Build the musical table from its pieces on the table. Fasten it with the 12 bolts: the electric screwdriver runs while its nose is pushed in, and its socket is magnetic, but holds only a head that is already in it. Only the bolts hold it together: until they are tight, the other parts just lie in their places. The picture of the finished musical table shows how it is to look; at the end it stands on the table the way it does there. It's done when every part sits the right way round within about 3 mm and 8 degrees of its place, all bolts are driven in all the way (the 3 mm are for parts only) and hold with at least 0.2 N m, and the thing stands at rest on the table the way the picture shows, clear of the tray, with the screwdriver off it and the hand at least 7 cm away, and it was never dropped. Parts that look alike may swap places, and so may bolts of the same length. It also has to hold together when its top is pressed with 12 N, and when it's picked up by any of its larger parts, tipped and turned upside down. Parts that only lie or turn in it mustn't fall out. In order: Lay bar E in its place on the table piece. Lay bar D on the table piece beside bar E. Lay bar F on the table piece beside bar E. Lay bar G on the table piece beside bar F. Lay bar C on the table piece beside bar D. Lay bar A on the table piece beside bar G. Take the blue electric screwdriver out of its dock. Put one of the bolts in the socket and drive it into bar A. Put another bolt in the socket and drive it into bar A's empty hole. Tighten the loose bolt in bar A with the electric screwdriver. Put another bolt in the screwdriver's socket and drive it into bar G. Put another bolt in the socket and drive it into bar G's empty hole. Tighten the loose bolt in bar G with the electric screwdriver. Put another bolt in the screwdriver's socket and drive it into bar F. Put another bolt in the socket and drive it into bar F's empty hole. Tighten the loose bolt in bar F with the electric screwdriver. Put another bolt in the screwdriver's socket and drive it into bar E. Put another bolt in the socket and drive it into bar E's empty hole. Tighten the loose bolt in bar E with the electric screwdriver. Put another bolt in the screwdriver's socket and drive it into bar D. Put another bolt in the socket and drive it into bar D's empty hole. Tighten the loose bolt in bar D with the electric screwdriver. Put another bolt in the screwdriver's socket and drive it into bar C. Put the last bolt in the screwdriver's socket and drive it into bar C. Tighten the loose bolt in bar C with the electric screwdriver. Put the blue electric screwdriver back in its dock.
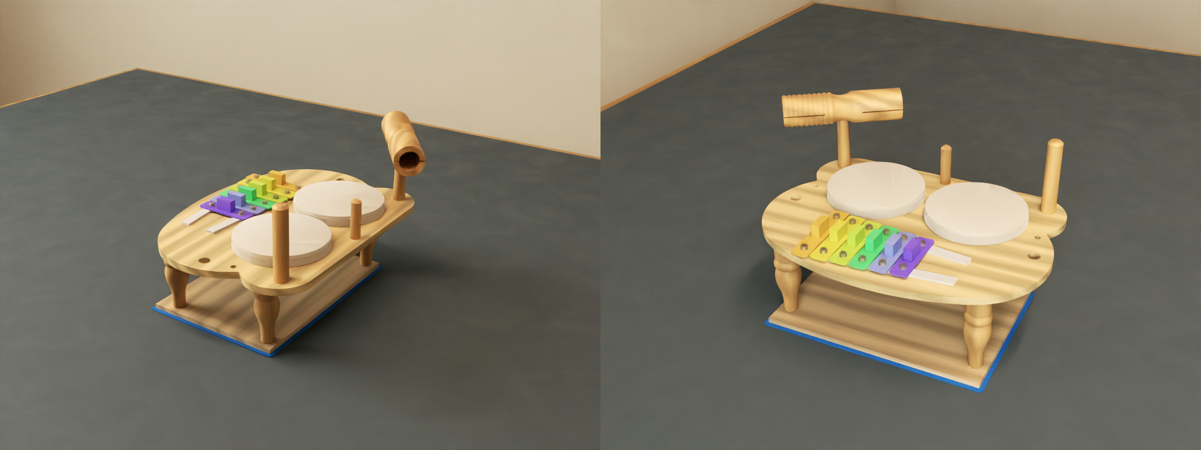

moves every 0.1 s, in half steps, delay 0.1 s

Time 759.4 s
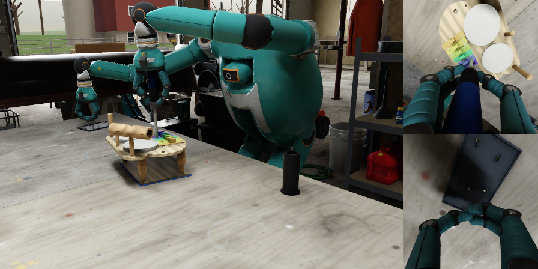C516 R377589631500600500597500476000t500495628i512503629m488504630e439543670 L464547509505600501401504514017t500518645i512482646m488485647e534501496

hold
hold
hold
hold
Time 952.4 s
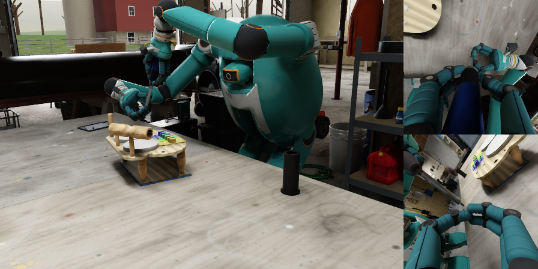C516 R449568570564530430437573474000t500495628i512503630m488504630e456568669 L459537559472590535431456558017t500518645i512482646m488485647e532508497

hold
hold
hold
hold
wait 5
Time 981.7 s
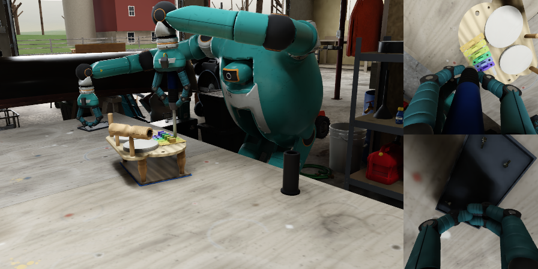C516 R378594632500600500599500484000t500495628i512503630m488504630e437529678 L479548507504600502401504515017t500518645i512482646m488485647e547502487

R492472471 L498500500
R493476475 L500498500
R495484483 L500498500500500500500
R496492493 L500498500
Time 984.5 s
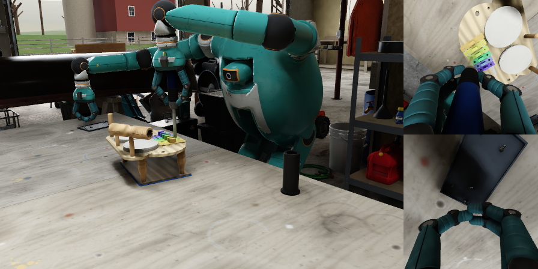C516 R376588627500600500599500484000t500495628i512503630m488504630e435528673 L478547507505600502401504515017t500518645i512482646m488485647e547502487

hold
hold
hold
hold
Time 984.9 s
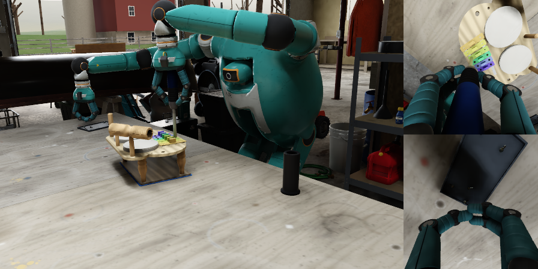C516 R376588627500600500599500484000t500495628i512503630m488504630e435528673 L478547507505600502401504515017t500518645i512482646m488485647e547502487

hold
hold
hold
hold
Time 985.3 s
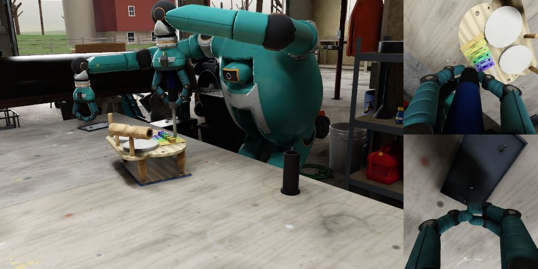C516 R376588627500600500599500484000t500495628i512503630m488504630e435528673 L478547507505600502401504515017t500518645i512482646m488485647e547502487

hold
hold
hold
hold
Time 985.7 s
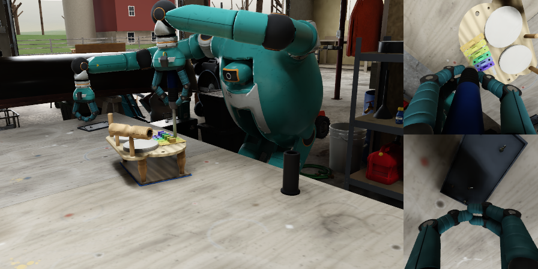C516 R376588627500600500599500484000t500495628i512503630m488504630e435528673 L478547507505600502401504515017t500518645i512482646m488485647e547502487

hold
hold
hold
hold
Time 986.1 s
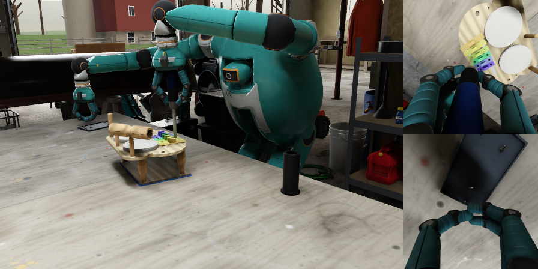C516 R376588627500600500599500484000t500495628i512503630m488504630e435528673 L478547507505600502401504515017t500518645i512482646m488485647e547502487

hold
hold
hold
hold
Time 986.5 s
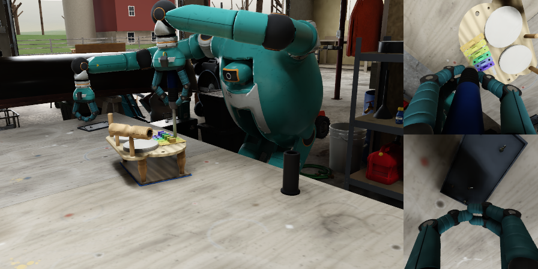C516 R376588627500600500599500484000t500495628i512503630m488504630e435528673 L478547507505600502401504515017t500518645i512482646m488485647e547502487

hold
hold
hold
hold
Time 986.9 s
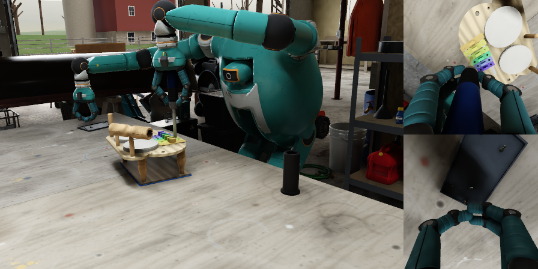C516 R376588627500600500599500484000t500495628i512503630m488504630e435528673 L478547507505600502401504515017t500518645i512482646m488485647e547502487

hold
hold
hold
hold
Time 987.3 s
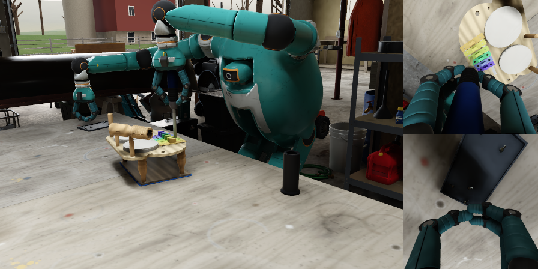C516 R376588627500600500599500484000t500495628i512503630m488504630e435528673 L478547507505600502401504515017t500518645i512482646m488485647e547502487

hold
hold
hold
hold
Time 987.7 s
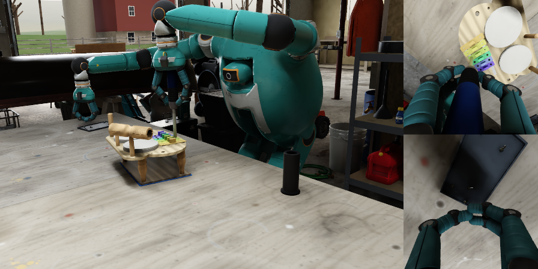C516 R376588627500600500599500484000t500495628i512503630m488504630e435528673 L478547507505600502401504515017t500518645i512482646m488485647e547502487

hold
hold
hold
hold
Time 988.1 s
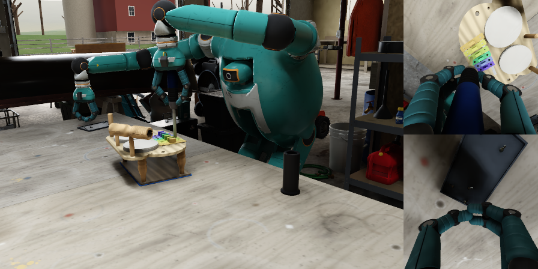C516 R376588627500600500599500484000t500495628i512503630m488504630e435528673 L478547507505600502401504515017t500518645i512482646m488485647e547502487

hold
hold
hold
hold
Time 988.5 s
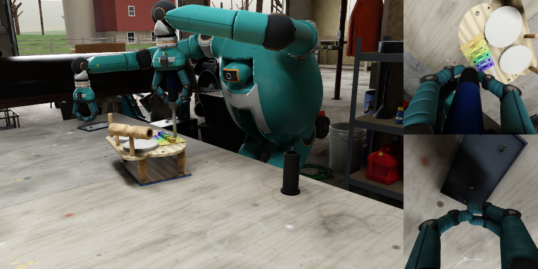C516 R376588627500600500599500484000t500495628i512503630m488504630e435528673 L478547507505600502401504515017t500518645i512482646m488485647e547502487

hold
hold
hold
hold
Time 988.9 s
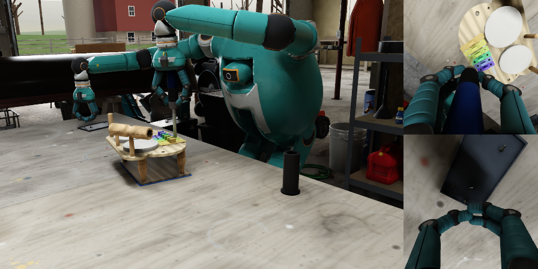C516 R376588627500600500599500484000t500495628i512503630m488504630e435528673 L478547507505600502401504515017t500518645i512482646m488485647e547502487

R500502502500494500500e502508502
R503508505500482500500
R507516513500462500500m500499500
R509522523500440500500t500498500i500503500m500502500
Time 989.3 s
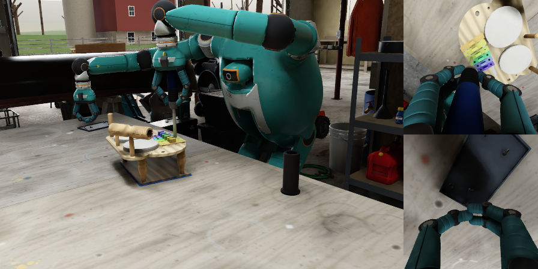C516 R377591629500600500600500505000t500495628i512503630m488504630e436529674 L478547507505600502401504515017t500518645i512482646m488485647e547502487

R510528529500430500500t500494501i500507501m500506501
R509528527500434500500t500493501i500508501m500507500
R508524519500452500500
R504518509500474500500
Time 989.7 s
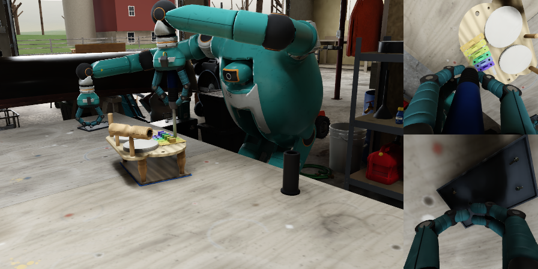C516 R379596634500600500590500544004t500488629i512510630m488510630e437530679 L478547507505600502401504515017t500518645i512482646m488485647e547502487

R501514504500490500500
R500508500i500501500
R500504498
hold
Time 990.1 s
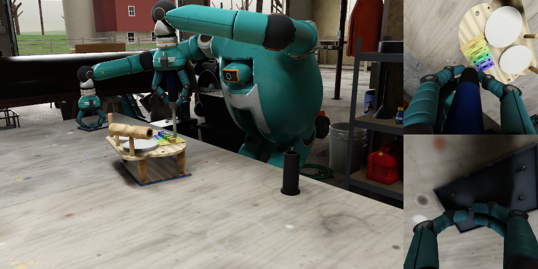C516 R379598634500600501588500548006t500488629i512511630m488511630e437530679 L478547507505600502401504515017t500518645i512482646m488485647e547502487

hold
hold
Rm500501501
hold
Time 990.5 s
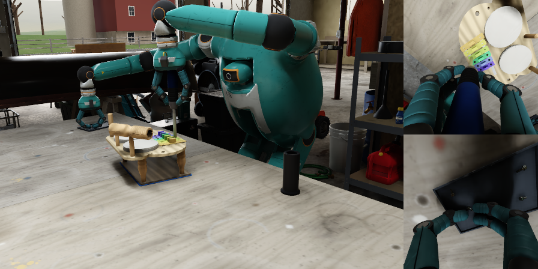C516 R379598634500600501588500548006t500488629i512511630m488511630e437531679 L478547507505600502401504515017t500518645i512482646m488485647e547502487

hold
hold
R500502500i500501501
Rt500500501
hold
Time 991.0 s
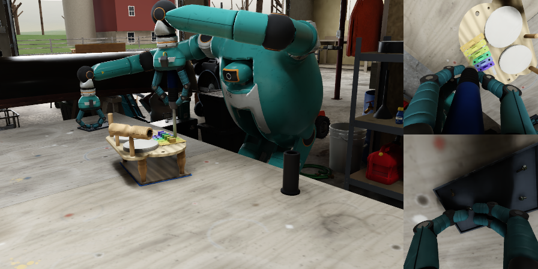C516 R379598634500600500588500548006t500488629i512511630m488511630e437531679 L478547507505600502401504515017t500518645i512482646m488485647e547502487

Rm500501501
Rt500499501
R500502502
R500500502t500504500i500496500m500496500
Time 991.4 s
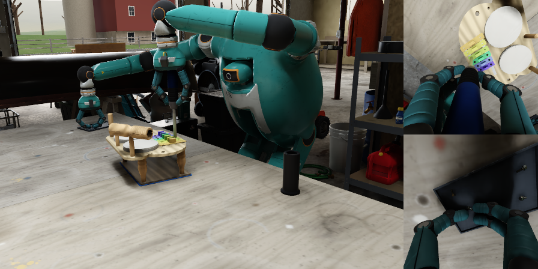C516 R379598634500600500588500548006t500488630i512511631m488511631e437530679 L478547507505600502401504515017t500518645i512482646m488485647e547502487

Rt500505500i500495500m500495500
R500500502i500495500m500495500
Rt500504500i500495500m500495500
Rt500501499i500499499m500499499
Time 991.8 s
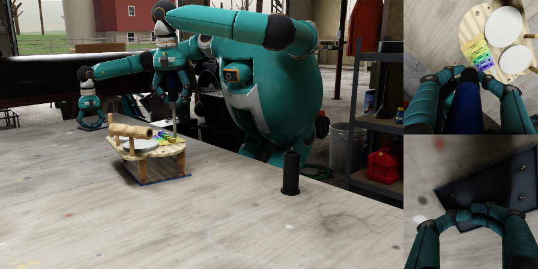C516 R379598634500600501588500548000t500492630i512507631m488507631e437530680 L478547507505600502401504515017t500518645i512482646m488485647e547502487

Rt500502498i500498498m500498498
Rt500502499i500498499m500498499
Rt500502499
hold
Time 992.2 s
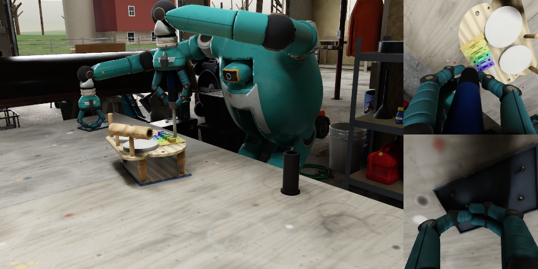C516 R379598634500600501588500548000t500494629i512505630m488505630e437530680 L478547507505600502401504515017t500518645i512482646m488485647e547502487

R500494500
R500488500
R500480502
R500476502
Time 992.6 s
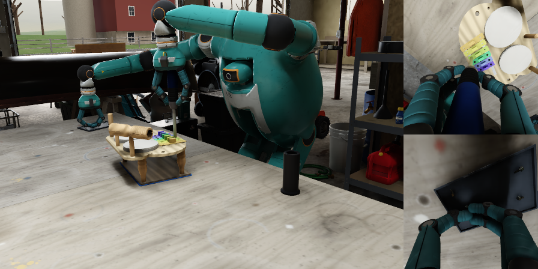C516 R379595634500600500588500548000t500494629i512504630m488504630e437529680 L478547507505600502401504515017t500518645i512482646m488485647e547502487

R498476502
R498482502
R498490502
hold
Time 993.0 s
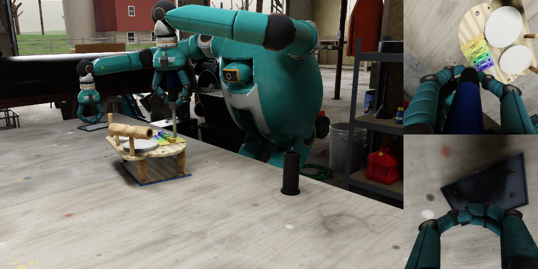C516 R379591635500600500588500548000t500494629i512504630m488504630e437527681 L478547507505600502401504515017t500518645i512482646m488485647e547502487

hold
hold
hold
hold
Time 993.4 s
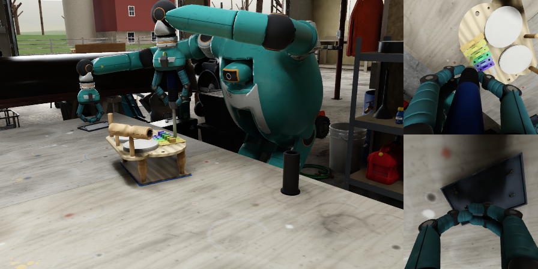C516 R379591635500600500588500548000t500494629i512504630m488504630e437527681 L478547507505600502401504515017t500518645i512482646m488485647e547502487

hold
hold
hold
hold
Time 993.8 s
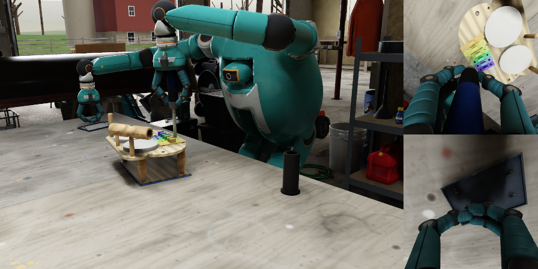C516 R379591635500600500588500548000t500494629i512504630m488504630e437527681 L478547507505600502401504515017t500518645i512482646m488485647e547502487

Li500526488
hold
hold
hold
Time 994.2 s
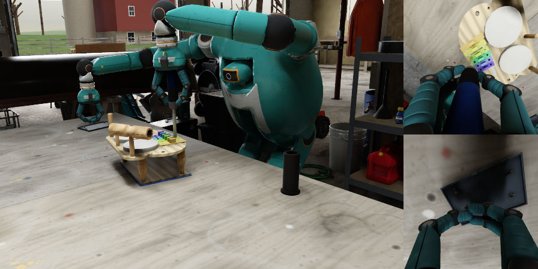C516 R379591635500600500588500548000t500494629i512504630m488504630e437527681 L478547507505600502401504515017t500518645i512482646m488485647e547502487

hold
hold
hold
hold
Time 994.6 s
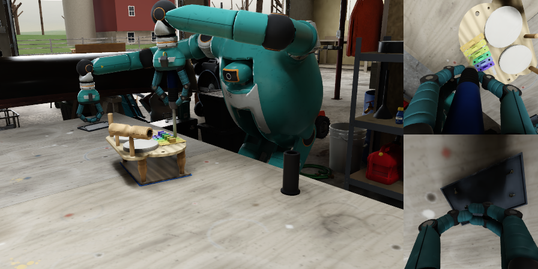C516 R379591635500600500588500548000t500494629i512504630m488504630e437527681 L478547507505600502401504515017t500518645i512482646m488485647e547502487

hold
hold
hold
hold
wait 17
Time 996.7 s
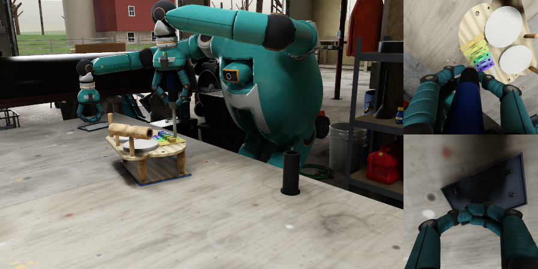C516 R379591635500600500588500548000t500494629i512504630m488504630e437527681 L478547507505600502401504515017t500518645i512482646m488485647e547502487

hold
hold
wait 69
R502498500
R505490497498496498500 L500492500
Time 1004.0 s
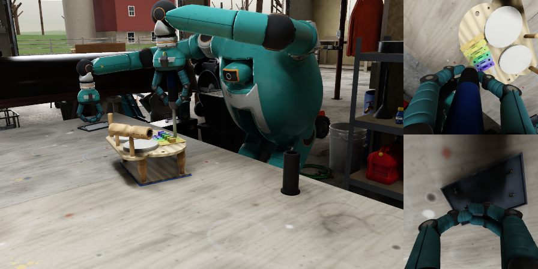C516 R379591635500600500588500548000t500494629i512504630m488504630e437527681 L478547507505600502401504515017t500518645i512482646m488485647e547502487

R510482490493486497500 L500482500
R526476475486470493500 L502466502503500504500e508472498
R541474459481454485500 L504460507505500505500e512462498
R553476451473440485500 L496466521507500507500
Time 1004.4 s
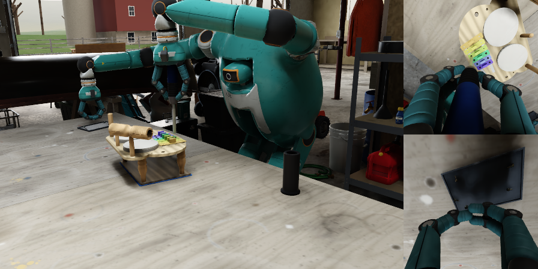C516 R384587629507599492576500565000t500494629i512504630m488504630e437526682 L479541507503600504401502515017t500518645i512482646m488485647e548497487

R559478448467432486500 L487476537510500508500
R563478447463432489500 L483486548512500510500
R564478444460434492500 L482492553512500510500
R561478445456436494500 L478494555510500508500
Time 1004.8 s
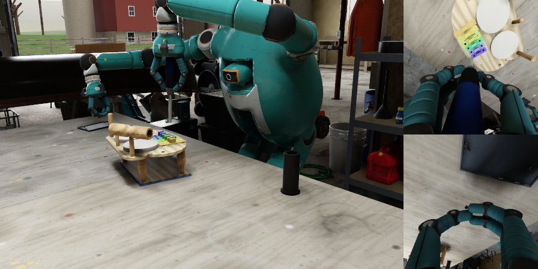C516 R400581615525592471529521593000t500494629i512504630m488504630e438528684 L475538519495599513401493515017t500518645i512482646m488485647e547497488

R559480446453436497500t500502499 L475494558510500510500
R561480445451438500500 L475496560510500510500
R563480447448442504500 L477500558512498510500
R565482446444444507500 L477498558512500510500i500526487
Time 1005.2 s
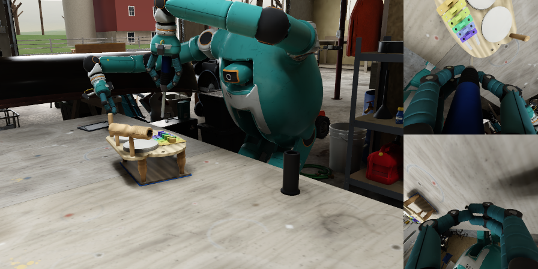C516 R412577604540580456491551585000t500495629i512504630m488504630e440535684 L470537530489597520402486513017t500518645i512482646m488485647e543499490

R565484446443448509500i500498499 L478494555510500510500
R563484447441452512500 L478492555510500510500
R563482447438454514500e521558484 L478492555510500510500
R563482447436458517500 L478492555510500510500
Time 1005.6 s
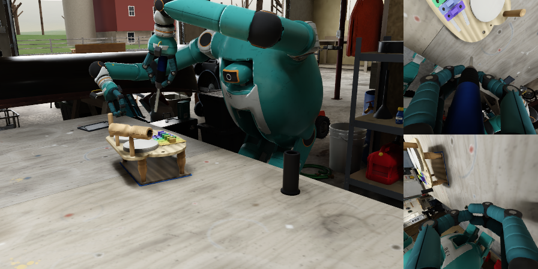C516 R426572592553561441459579546000t500495629i512504630m488504630e444545682 L465536543481594528403477512017t500518645i512482646m488485647e539501492

R565484446434462519500 L478492555510500510500
R565484446434466519500 L481496557512500510500
R559484448435470521500 L480496555510500510500
R552488453447478519500 L483504546507500507500
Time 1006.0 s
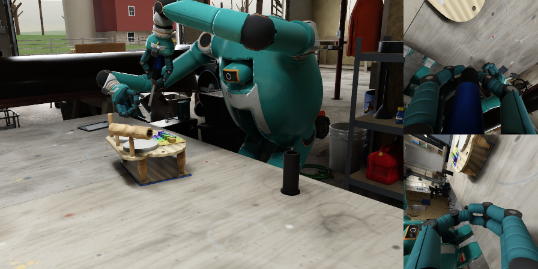C516 R440568580562539432441580492000t500495629i512504630m488504630e450559677 L460535555474590535405469510017t500518645i512482646m488485647e535503495

R544492457462486512500 L486510531505500505500
R534500465479492506500 L489512518
R525506473 L496510509
R515506483 L499506504
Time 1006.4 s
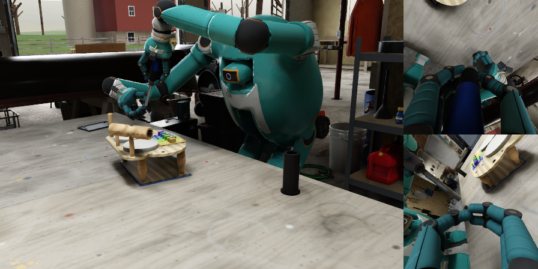C516 R449568571565530430437573473000t500495629i512504630m488504630e453565672 L458538560473589537406467509017t500518645i512482646m488485647e532505497

R508504490
hold
L500498500
hold
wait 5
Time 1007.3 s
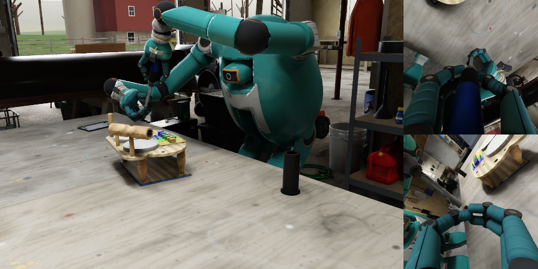C516 R449568570565530430437573473000t500495629i512504630m488504630e453565671 L458538561472589537406467509017t500518645i512482646m488485647e532505497

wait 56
L500498500502498500500
L498502500505486495500
L496506499508474490500
L496506499512468487500
L496504501511466486500
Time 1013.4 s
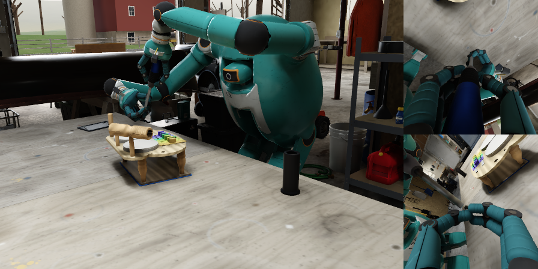C516 R449568570565530430437573473000t500495629i512504630m488504630e453565671 L457539560472588538404472495017t500518645i512482646m488485647e533505496

L498504500511466486500
Rm500498499 L498504500512468487500
L500506500512468487500
L502506498512468487500
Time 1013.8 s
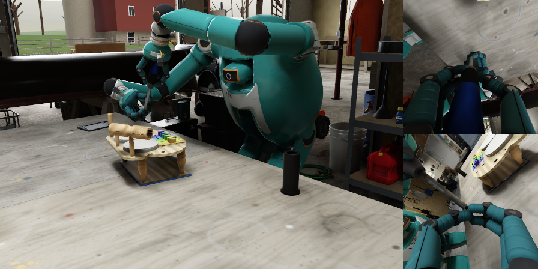C516 R449568570565530430437573473000t500495629i512504630m488504630e453565671 L456540561471588539406483469017t500518645i512482646m488485647e533506496

L502506498512468487500
L502504498512468487500
L504504497507480493500
L504502497502492498500
